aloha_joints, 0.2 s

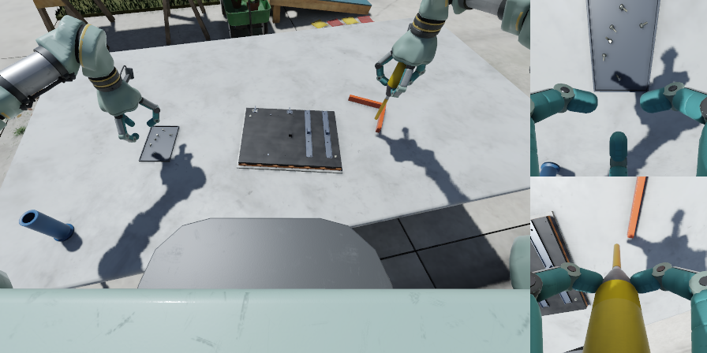R joints 102 32 -119 49 -97 97 -62, 636 -354 933, -3 -1 -100, -70 -71 3, 28, tips 0 -24 131, 19 9 132, -19 10 132. L joints 76 50 -76 84 -136 112 -64, 545 351 868, -1 -1 -100, 50 -87 0, 44, tips 0 30 133, 26 -15 133, -26 -15 133. Torso joints 336. Base. Head 0 59. Camera 96 0 1355, 52 0 -86, 0 -100 0
[1.321, 0.874, -1.331, 1.470, -2.366, 1.947, -1.115, 0.31, 0.000, 0.030, 0.133, 0.026, -0.015, 0.133, -0.026, -0.015, 0.133, 1.773, 0.553, -2.080, 0.860, -1.695, 1.691, -1.081, 0.20, 0.000, -0.024, 0.131, 0.019, 0.009, 0.132, -0.019, 0.010, 0.132, 0.336, 0.000, 0.000, 0.000, 0.001, 1.021]

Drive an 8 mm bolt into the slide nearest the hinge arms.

[1.269, 0.720, -1.287, 1.157, -2.416, 1.875, -0.906, 0.31, 0.000, 0.030, 0.133, 0.026, -0.015, 0.132, -0.026, -0.015, 0.132, 1.776, 0.555, -2.080, 0.864, -1.695, 1.692, -1.080, 0.09, -0.001, -0.003, 0.116, -0.004, -0.004, 0.113, 0.008, -0.007, 0.108, 0.336, 0.000, 0.000, 0.000, 0.002, 1.021]
